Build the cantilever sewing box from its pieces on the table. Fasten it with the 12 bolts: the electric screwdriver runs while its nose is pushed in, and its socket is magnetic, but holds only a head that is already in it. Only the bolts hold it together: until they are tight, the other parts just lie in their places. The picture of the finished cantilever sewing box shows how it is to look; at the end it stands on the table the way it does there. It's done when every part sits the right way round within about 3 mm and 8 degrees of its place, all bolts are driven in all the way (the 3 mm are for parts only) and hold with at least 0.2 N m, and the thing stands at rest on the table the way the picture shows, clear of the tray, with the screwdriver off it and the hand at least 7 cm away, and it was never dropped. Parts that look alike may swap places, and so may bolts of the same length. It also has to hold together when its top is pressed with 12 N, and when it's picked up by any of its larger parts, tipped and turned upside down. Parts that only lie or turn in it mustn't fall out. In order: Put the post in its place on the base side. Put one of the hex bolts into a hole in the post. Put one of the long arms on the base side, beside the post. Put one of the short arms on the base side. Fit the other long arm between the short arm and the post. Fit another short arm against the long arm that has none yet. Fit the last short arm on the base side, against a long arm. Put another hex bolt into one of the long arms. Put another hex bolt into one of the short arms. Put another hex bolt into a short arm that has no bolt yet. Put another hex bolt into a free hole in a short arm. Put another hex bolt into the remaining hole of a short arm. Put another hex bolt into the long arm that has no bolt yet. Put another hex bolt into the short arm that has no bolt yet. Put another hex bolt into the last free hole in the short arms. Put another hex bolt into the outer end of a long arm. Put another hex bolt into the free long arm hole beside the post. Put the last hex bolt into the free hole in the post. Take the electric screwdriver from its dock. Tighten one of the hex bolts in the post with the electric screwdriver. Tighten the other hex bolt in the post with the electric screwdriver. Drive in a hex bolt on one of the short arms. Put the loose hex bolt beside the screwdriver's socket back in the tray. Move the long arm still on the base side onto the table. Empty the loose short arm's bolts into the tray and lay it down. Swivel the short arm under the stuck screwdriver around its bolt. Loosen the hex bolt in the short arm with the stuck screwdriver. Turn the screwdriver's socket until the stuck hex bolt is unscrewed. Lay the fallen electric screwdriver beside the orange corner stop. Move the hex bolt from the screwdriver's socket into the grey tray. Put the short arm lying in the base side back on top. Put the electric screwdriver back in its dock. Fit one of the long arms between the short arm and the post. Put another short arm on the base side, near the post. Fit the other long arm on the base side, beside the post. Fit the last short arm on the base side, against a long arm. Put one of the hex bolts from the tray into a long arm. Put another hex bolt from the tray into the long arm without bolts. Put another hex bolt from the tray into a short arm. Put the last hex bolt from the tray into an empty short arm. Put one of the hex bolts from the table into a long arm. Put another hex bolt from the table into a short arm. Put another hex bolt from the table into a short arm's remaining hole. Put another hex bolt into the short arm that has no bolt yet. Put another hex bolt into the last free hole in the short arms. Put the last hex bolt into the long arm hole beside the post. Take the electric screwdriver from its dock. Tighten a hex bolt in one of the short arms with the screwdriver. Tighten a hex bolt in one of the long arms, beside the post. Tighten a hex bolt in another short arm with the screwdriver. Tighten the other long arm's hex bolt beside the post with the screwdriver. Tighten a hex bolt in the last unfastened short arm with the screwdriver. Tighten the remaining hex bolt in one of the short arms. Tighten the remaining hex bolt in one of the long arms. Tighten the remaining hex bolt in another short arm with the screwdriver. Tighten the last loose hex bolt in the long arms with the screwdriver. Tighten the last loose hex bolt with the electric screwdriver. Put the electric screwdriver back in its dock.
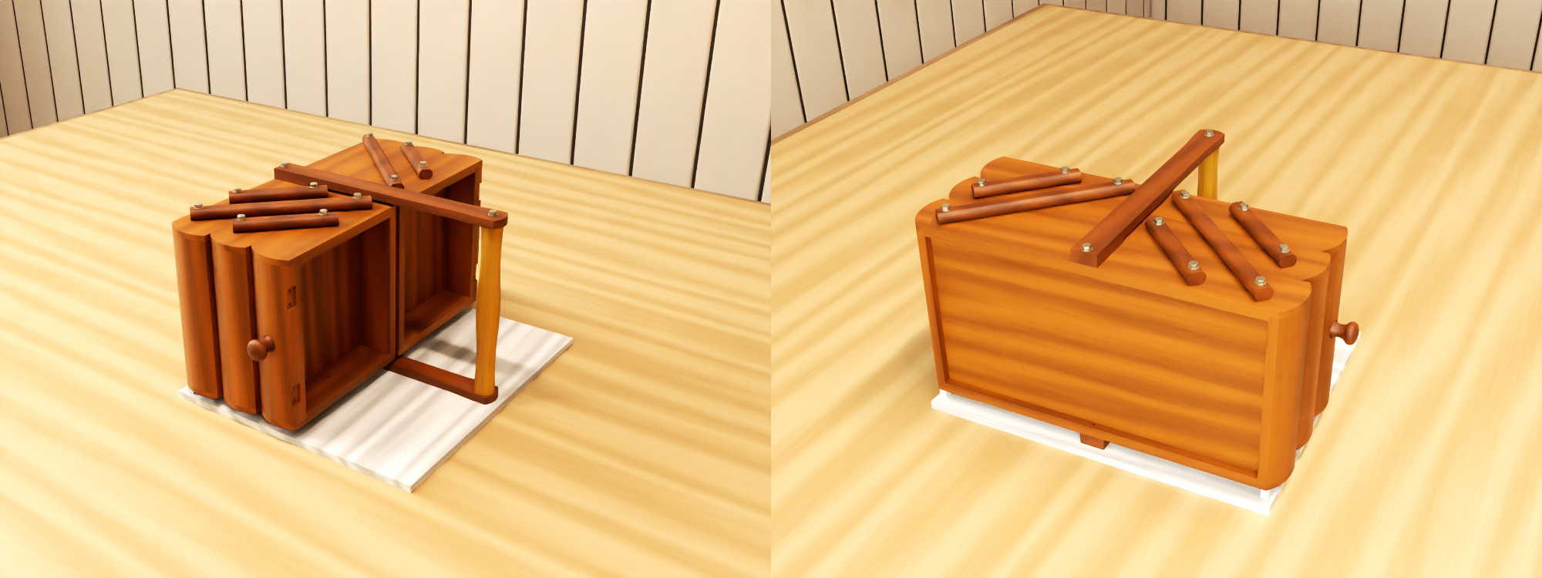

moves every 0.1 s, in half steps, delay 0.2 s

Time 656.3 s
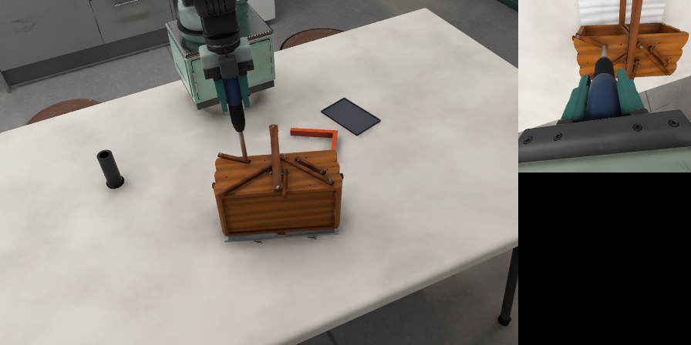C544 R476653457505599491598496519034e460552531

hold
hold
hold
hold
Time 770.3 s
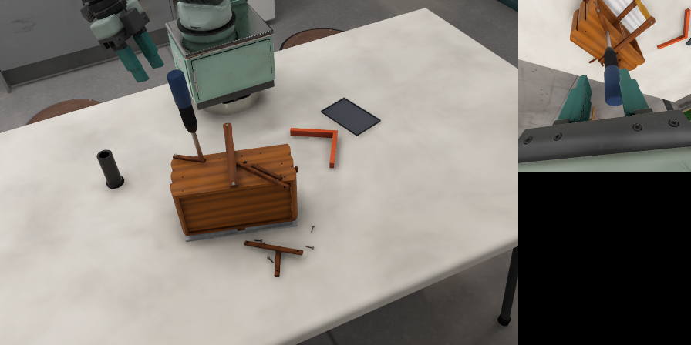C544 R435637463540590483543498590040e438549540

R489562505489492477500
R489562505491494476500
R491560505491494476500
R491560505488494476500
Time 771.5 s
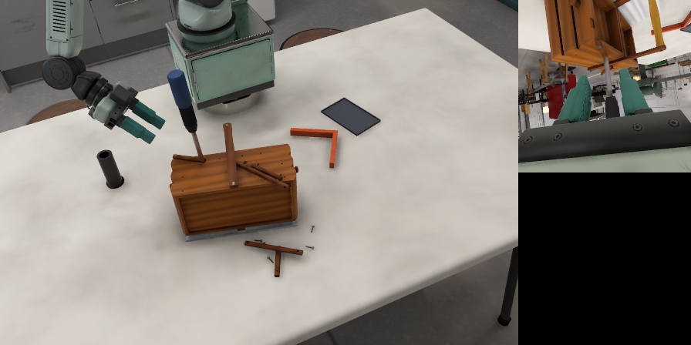C544 R430677465578558475530500595040e405575516

R509510497
hold
hold
hold
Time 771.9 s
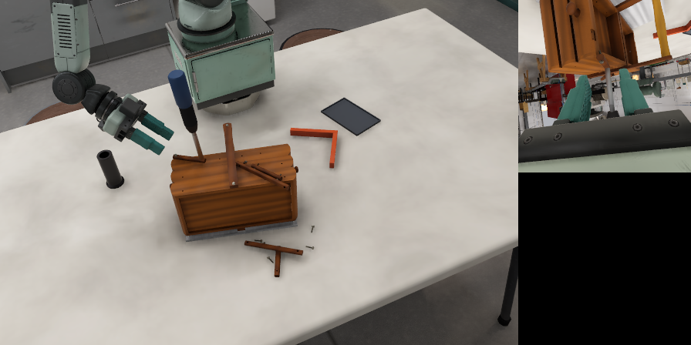C544 R433682464578557475530500595040e405577515

hold
hold
hold
hold
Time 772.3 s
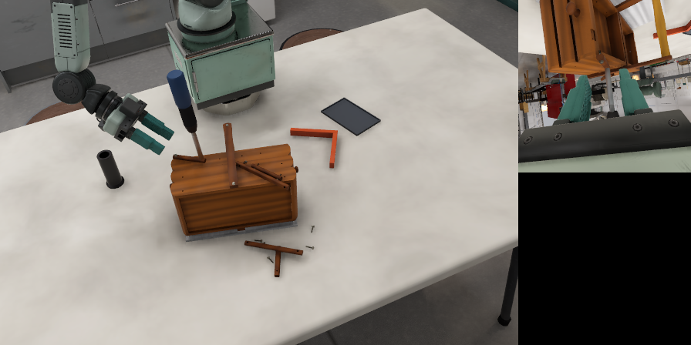C544 R433682464578557475530500595040e405577515

hold
hold
hold
hold
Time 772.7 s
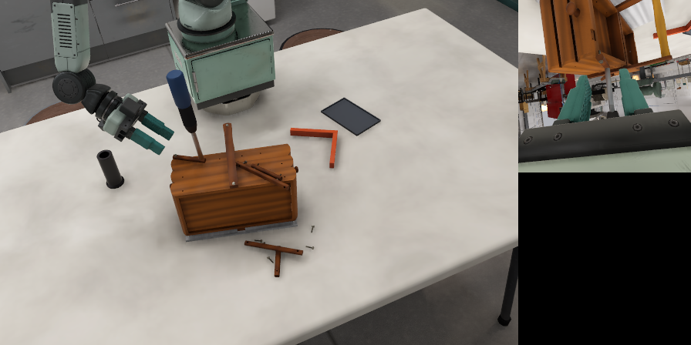C544 R433682464578557475530500595040e405577515

hold
hold
hold
hold
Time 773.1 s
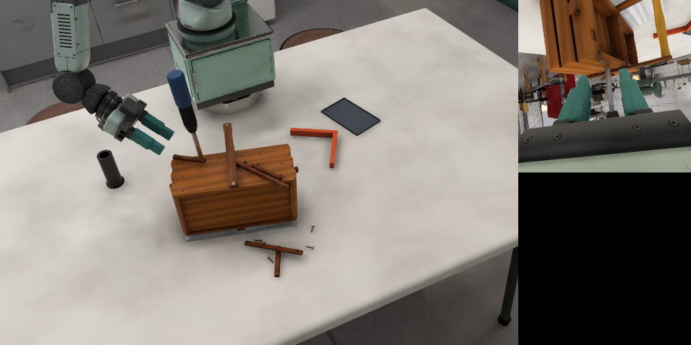C544 R433682464578557475530500595040e405577515

hold
hold
hold
hold
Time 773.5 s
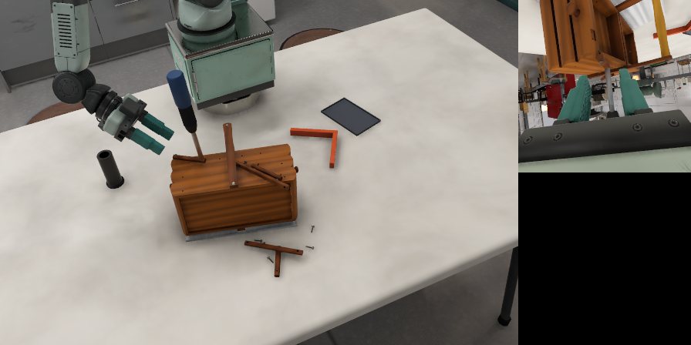C544 R433682464578557475530500595040e405577515

hold
hold
hold
hold
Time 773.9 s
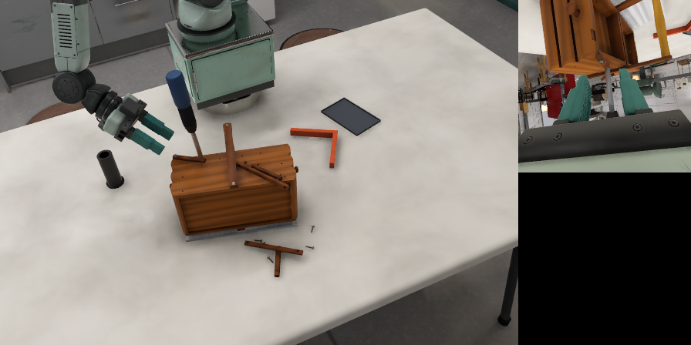C544 R433682464578557475530500595040e405577515

hold
hold
hold
hold
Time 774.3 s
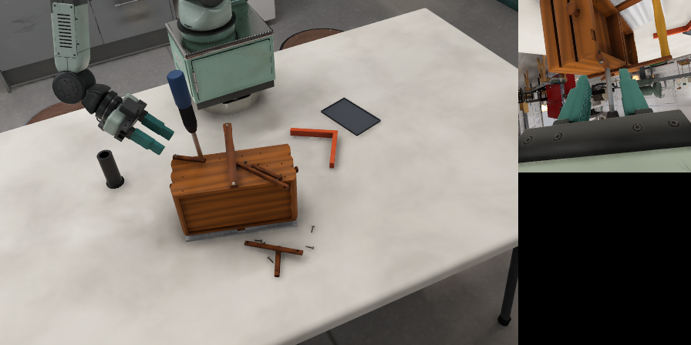C544 R433682464578557475530500595040e405577515

hold
hold
hold
hold
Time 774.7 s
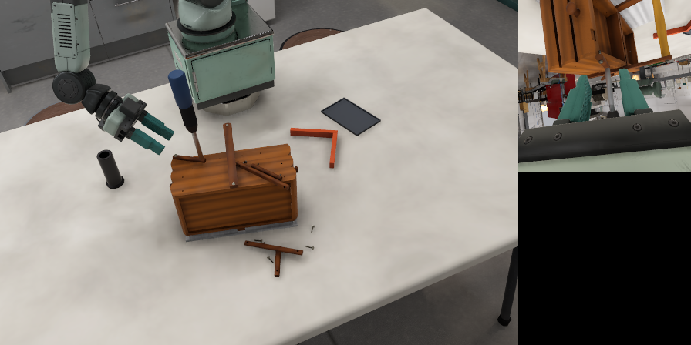C544 R433682464578557475530500595040e405577515

hold
hold
R501500499500500500490
R510500496
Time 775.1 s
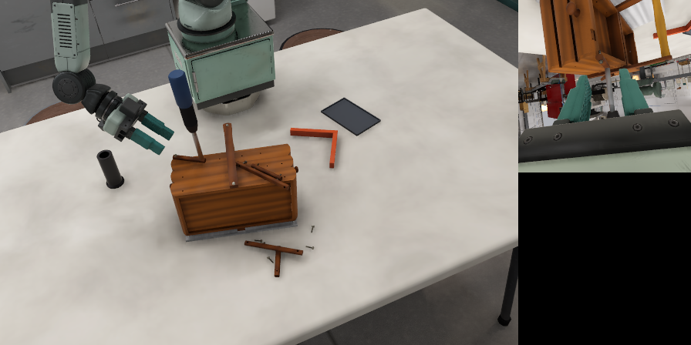C544 R433682464578557475530500595040e405577515

R519500494
R521500494
R523500492
R524500494
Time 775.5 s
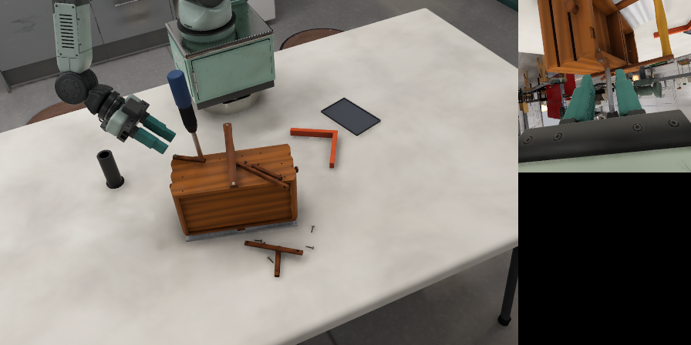C544 R436682463578557476530500595030e406577514

R523500495
R524500494
R523500492
R523500492
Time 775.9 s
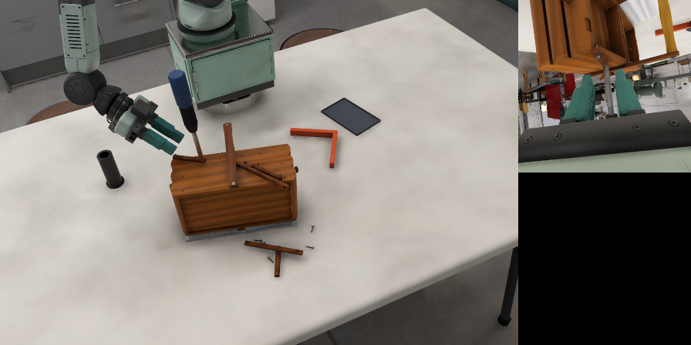C544 R441682462578557476530500595030e408576513

R524500494
R524500494
R521500494
R521500494
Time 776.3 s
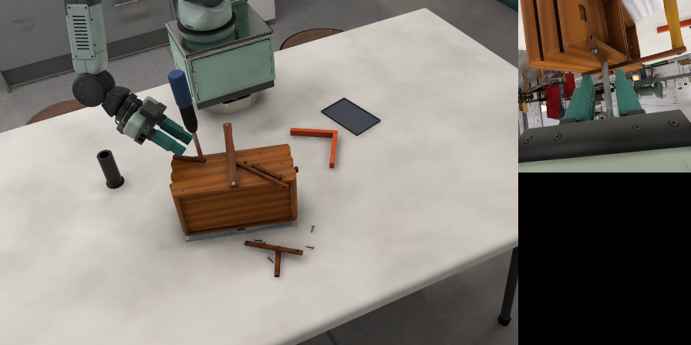C544 R446682460578557475530500595030e410576512

R524500494
R521500494
R517500495
hold
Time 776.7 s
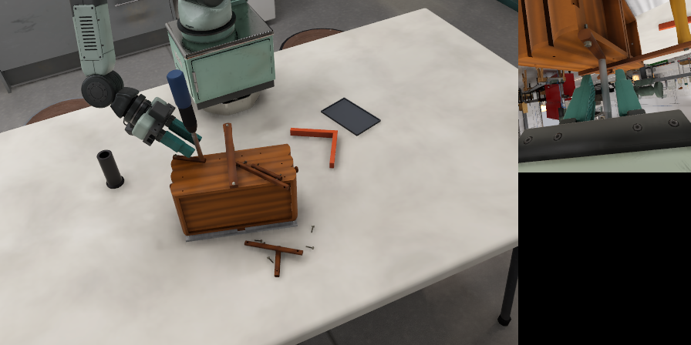C544 R452682459578557476530500595030e412576511

hold
R500500500
hold
Re471506516
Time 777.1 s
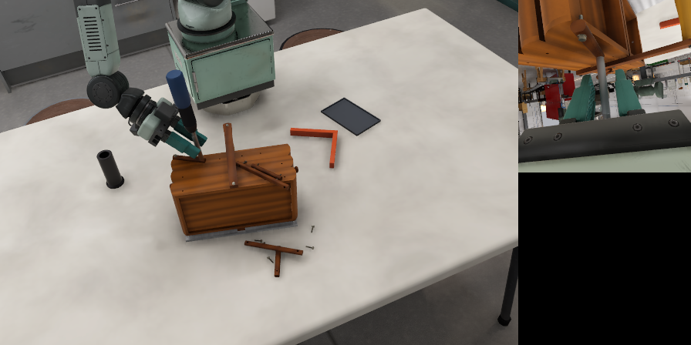C544 R453682459578557476530500595030e412576511

hold
hold
hold
hold
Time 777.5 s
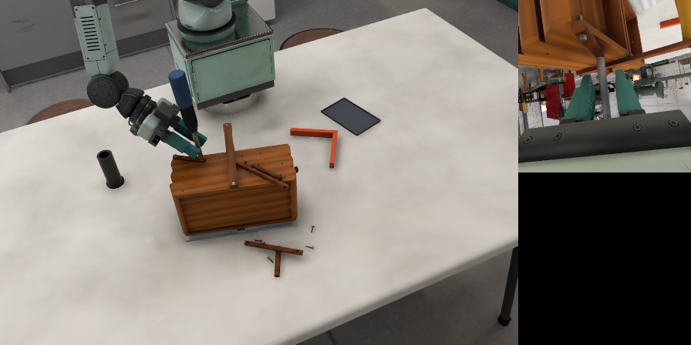C544 R453682459578557475530500595030e409577512

hold
hold
hold
hold
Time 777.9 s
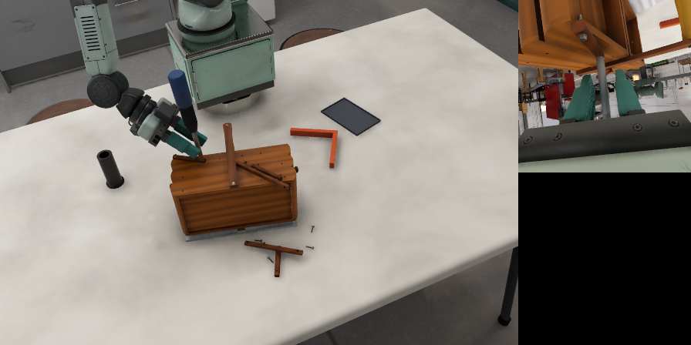C544 R453682459578557475530500595030e409577512

hold
hold
hold
hold
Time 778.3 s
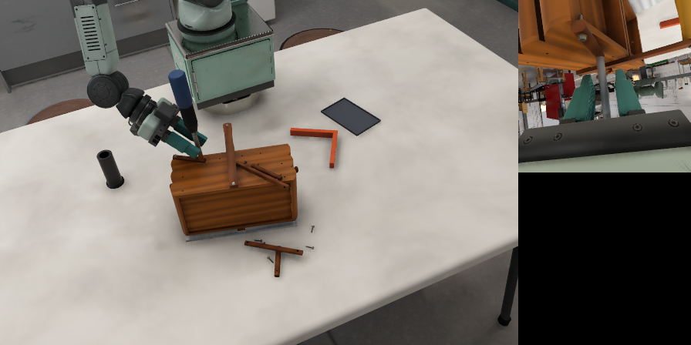C544 R453682459578557475530500595030e409577512

hold
hold
hold
hold
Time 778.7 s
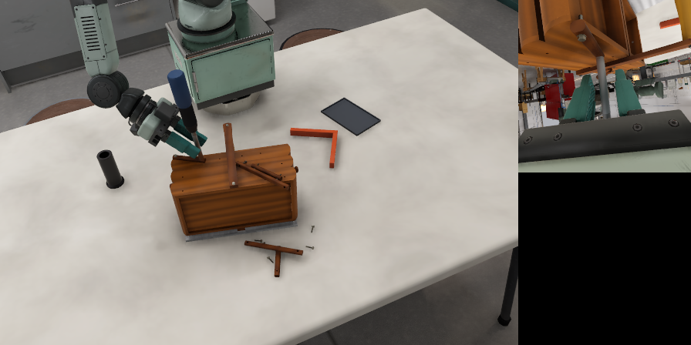C544 R453682459578557475530500595030e409577512

hold
hold
hold
hold
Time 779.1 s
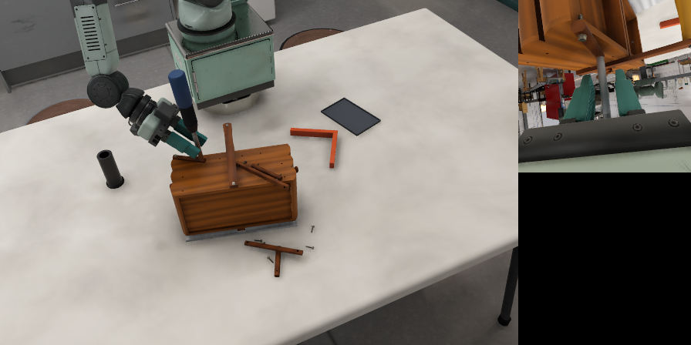C544 R453682459578557475530500595030e409577512

hold
hold
hold
hold
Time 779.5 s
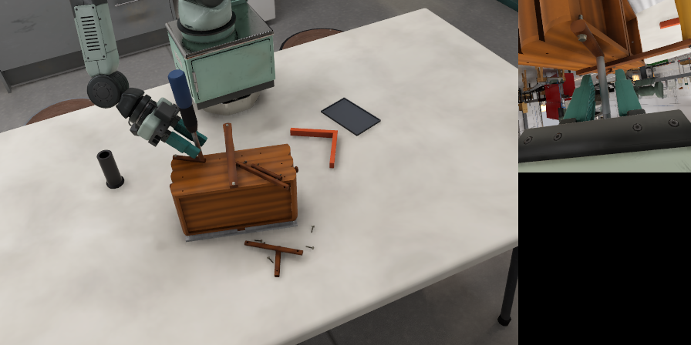C544 R453682459578557475530500595030e409577512

hold
hold
hold
hold
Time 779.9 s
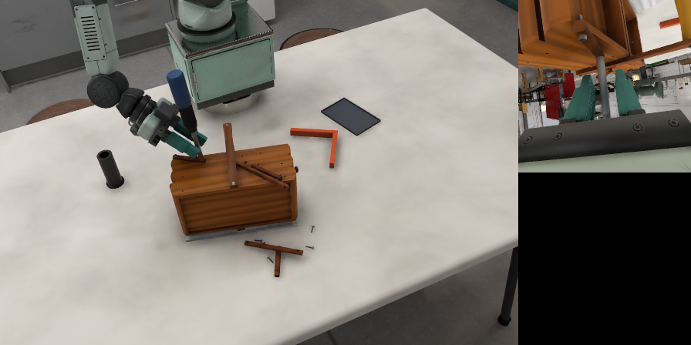C544 R453682459578557475530500595030e409577512

hold
R500500497504500499500
R500500497509500497485
hold
